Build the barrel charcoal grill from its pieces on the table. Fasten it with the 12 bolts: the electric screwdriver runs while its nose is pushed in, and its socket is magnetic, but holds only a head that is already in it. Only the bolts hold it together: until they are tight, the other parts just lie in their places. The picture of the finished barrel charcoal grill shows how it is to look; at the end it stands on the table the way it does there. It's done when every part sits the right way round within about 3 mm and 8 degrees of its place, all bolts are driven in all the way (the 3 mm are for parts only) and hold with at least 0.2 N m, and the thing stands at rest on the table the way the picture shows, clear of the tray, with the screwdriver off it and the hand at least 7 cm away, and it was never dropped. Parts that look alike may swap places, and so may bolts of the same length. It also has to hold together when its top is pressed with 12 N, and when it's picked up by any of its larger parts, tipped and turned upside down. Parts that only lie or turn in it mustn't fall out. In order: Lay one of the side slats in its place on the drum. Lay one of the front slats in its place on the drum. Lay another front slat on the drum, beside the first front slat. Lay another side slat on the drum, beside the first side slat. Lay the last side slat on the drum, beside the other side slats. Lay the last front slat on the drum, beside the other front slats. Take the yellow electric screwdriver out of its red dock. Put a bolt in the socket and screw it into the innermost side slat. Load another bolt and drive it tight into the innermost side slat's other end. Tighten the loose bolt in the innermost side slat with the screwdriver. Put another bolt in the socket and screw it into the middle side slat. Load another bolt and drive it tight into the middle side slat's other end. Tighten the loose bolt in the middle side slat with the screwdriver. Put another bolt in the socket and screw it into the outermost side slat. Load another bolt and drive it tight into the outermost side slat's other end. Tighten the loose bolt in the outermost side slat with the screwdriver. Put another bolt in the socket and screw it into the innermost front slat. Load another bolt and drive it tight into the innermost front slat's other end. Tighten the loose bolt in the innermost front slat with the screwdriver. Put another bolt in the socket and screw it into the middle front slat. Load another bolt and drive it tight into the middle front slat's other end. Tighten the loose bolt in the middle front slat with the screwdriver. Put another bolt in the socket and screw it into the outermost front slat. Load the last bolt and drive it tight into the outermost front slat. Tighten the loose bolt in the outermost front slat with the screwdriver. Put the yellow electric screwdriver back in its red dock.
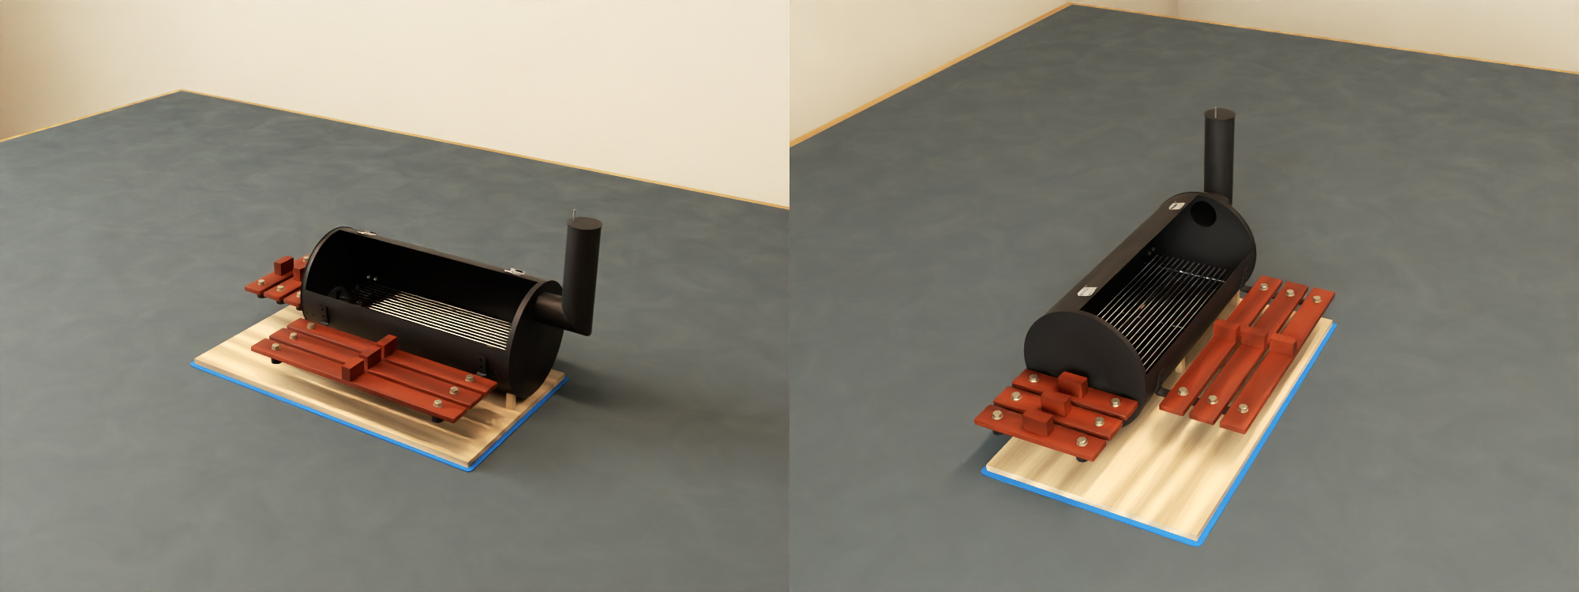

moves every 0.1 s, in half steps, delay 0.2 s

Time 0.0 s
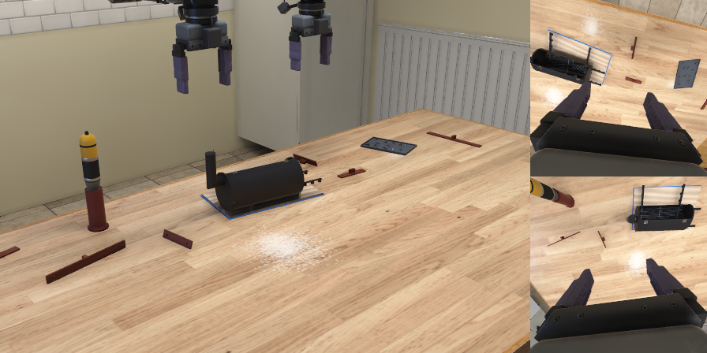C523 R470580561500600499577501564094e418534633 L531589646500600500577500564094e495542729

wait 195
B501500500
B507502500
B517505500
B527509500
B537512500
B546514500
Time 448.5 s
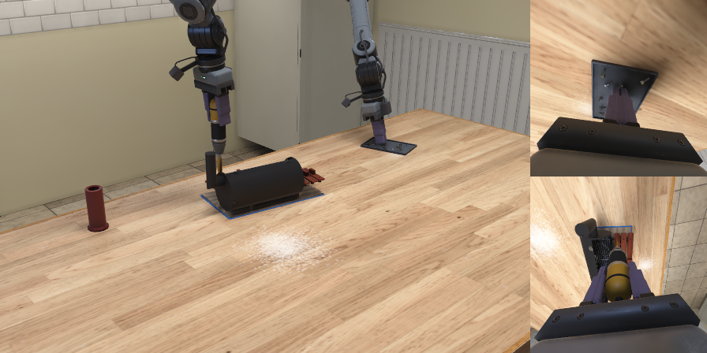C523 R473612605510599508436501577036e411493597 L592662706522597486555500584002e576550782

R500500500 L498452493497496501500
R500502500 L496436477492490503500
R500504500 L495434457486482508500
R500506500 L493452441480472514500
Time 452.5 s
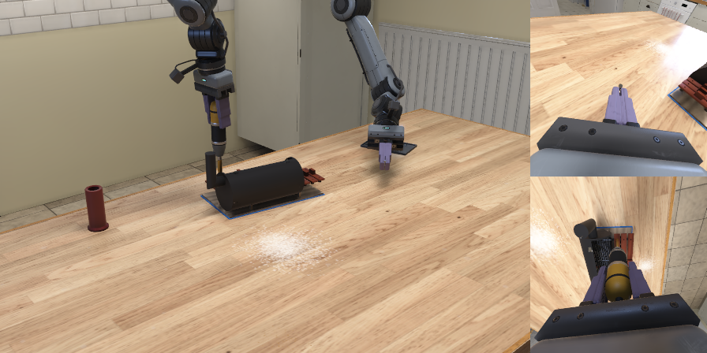C523 R473614605510599508436500577036e412494597 L578650622485543411401501517002e565559721

R500506500
hold
hold
hold
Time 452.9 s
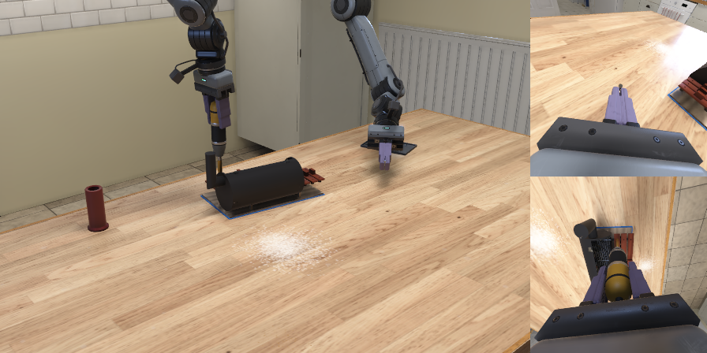C523 R473614604510599508436500577036e412494597 L578650622485543411401501517002e565559721

hold
hold
hold
hold
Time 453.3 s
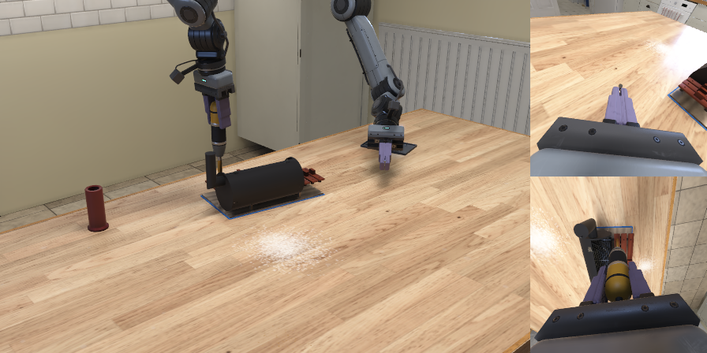C523 R473614605510599508436500577036e412494597 L578650622485543411401501517002e565559721

hold
hold
hold
hold
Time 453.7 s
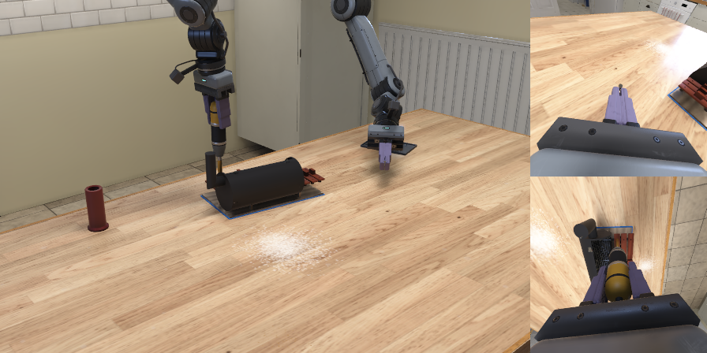C523 R473614605510599508436500577036e412494597 L578650622485543411401501517002e565559721

hold
hold
hold
hold
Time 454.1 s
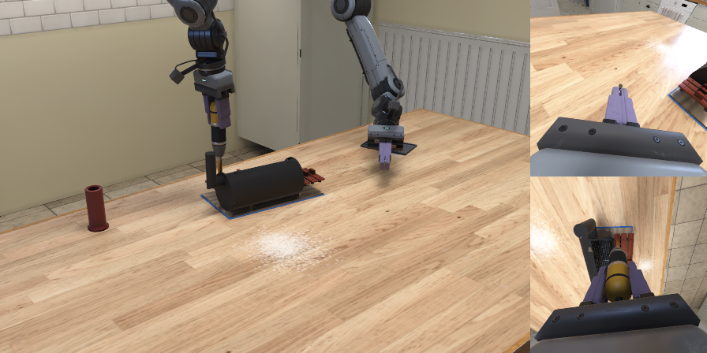C523 R473614605510599508436500577036e412494597 L578650622485543411401501517002e565559721

hold
hold
hold
hold
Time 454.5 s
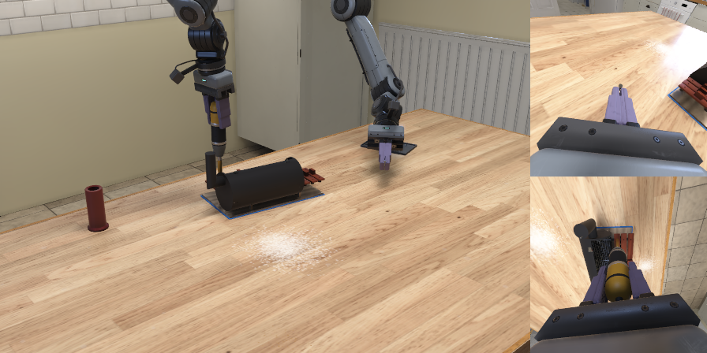C523 R473614605510599508436500577036e412494597 L578650622485543411401501517002e565559721

hold
hold
hold
hold
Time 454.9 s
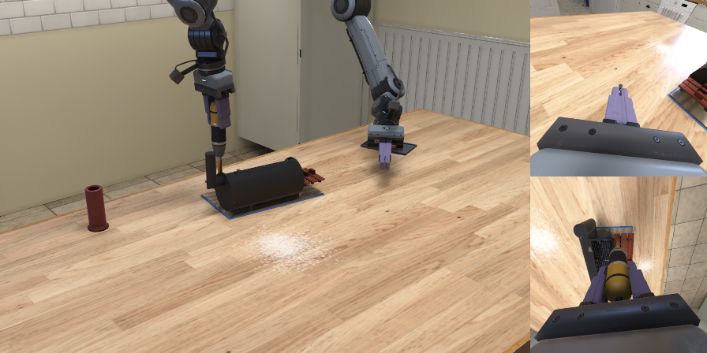C523 R473614605510599508436500577036e412494597 L578650622485543411401501517002e565559721

hold
hold
hold
R500502500
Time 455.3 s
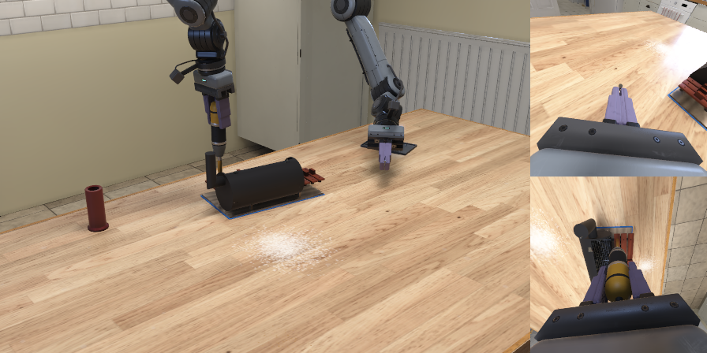C523 R473614605510599508436500577036e412494597 L578650622485543411401501517002e565559721

R500498500
R500496500
R500494500
R500484500
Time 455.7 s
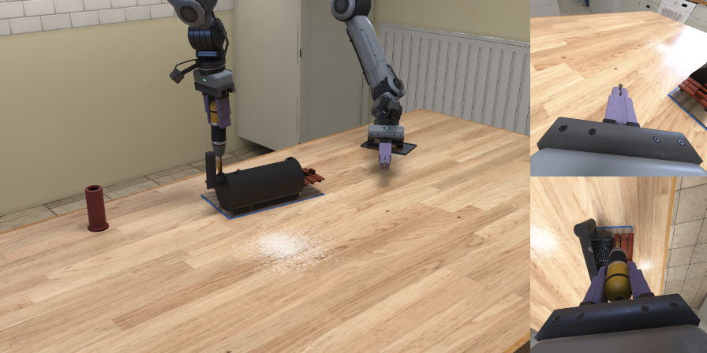C523 R473614605510599508436500577036e412494597 L578650622485543411401501517002e565559721

R500468500
R500452500
R502440501
R525438514507500492500
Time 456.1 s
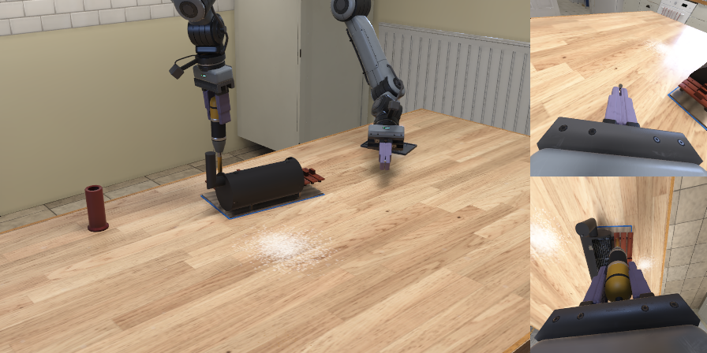C523 R473607605511599508436501577036e409491598 L578650622485543411401501517002e565559721

R557444531516500481500
R579466546516500481500
R592490551512500485500
R595508552503500497500
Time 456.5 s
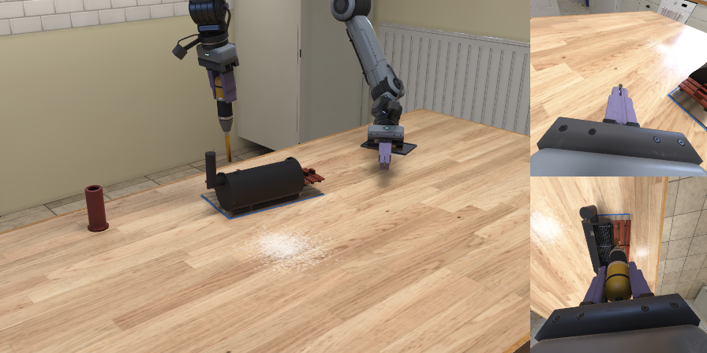C523 R481597609519597515436501577036e408489599 L578650622485543411401501517002e565559721

R590516550489500511500e612550445
R572532541485500516500
R551550529485500516500
R526552517491500512500
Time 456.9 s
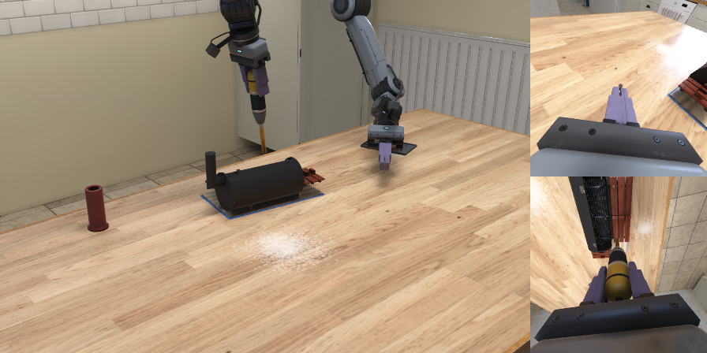C523 R501599621517598513436501577036e430500589 L578650622485543411401501517002e565559721

R509540506
R498524499499500502500
R496512499
R502506501
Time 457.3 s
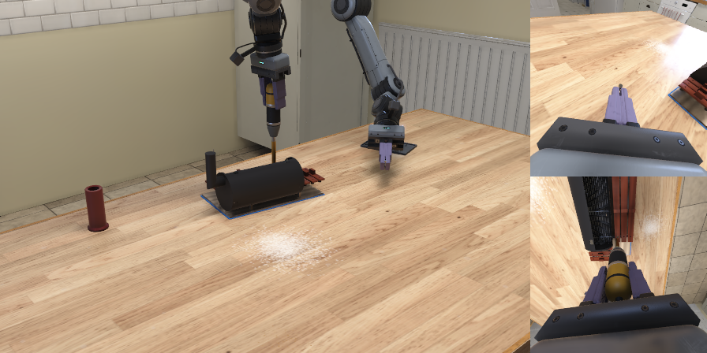C523 R506610624511599508436501577036e441507588 L578650622485544411401501517002e565559721

R500504500
R500502500
R501502498
R500502500
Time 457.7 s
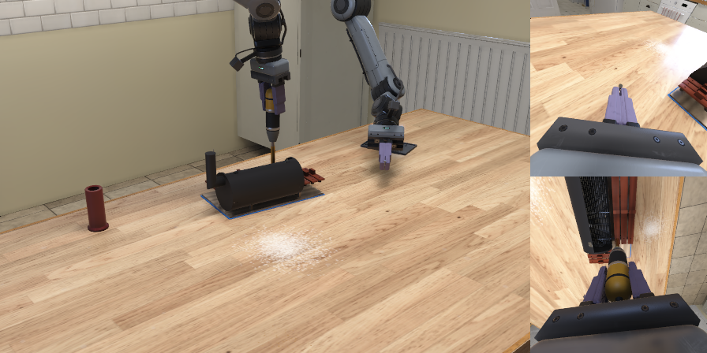C523 R506612624510599508436501577036e441508588 L578650622485544411401501517002e565559721

hold
R501500498
R502500494
R500500496
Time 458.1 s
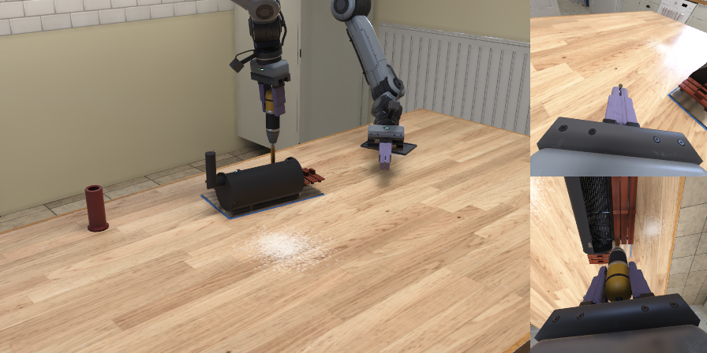C523 R506613624510599508436501577036e441508588 L578650622485543411401501517002e565559721

R495500496
R494500500
R496500505
R500498506
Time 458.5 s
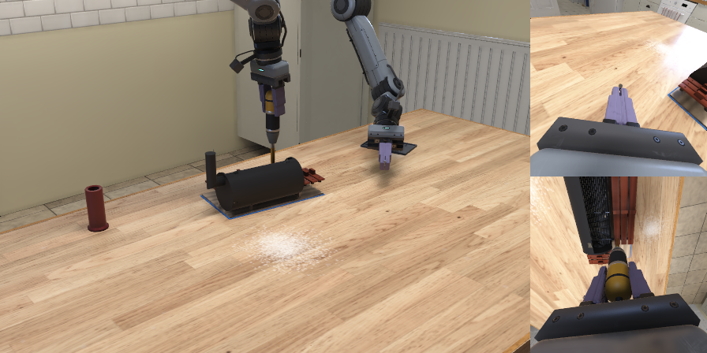C523 R505613624511599509436500577036e440508589 L578650622485544411401501517002e565559721

R505496504
R506496500
R506496496
R502496494
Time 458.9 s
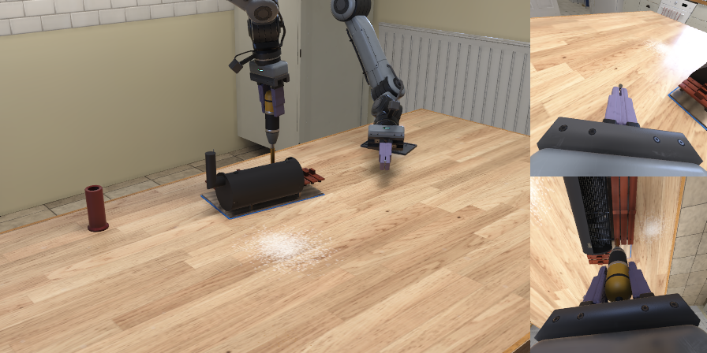C523 R506613625510599507436501577036e442509588 L578650622485543411401501517002e565559721

R498496493
R495496496
R494496500
R497496503
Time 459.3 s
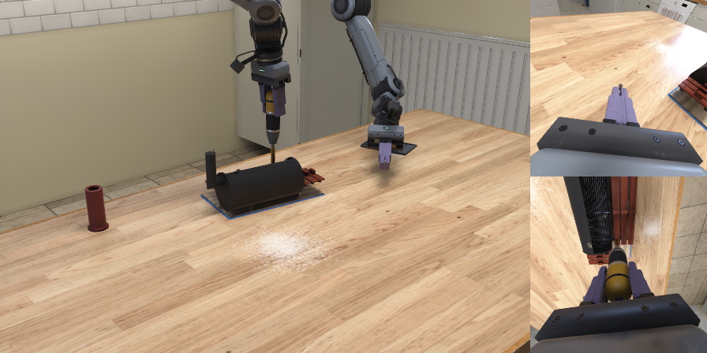C523 R506613624510599508436500577036e441508588 L578650622485544411401501517002e565559721

R500496504
R503496503
R504496500
R503496497
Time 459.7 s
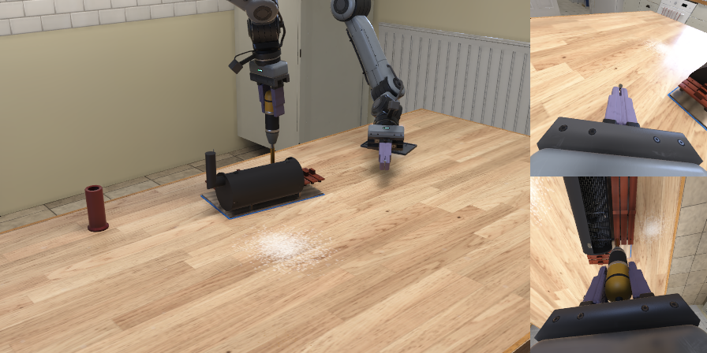C523 R506613625510599507436501577036e441509589 L578650622485543411401501517002e565559721

R500496496
R499496497501492498500
R498496499500482500500
R498496499500476500500e511492494
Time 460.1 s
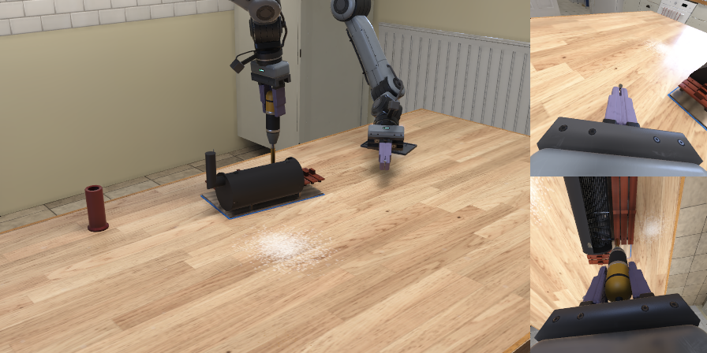C523 R506613624510599508436501577036e441509588 L578650622485544411401501517002e565559721

R498496499500474500500 Le499502502
R498496499500472500500
R500498500500472500500
R500498500500474500500
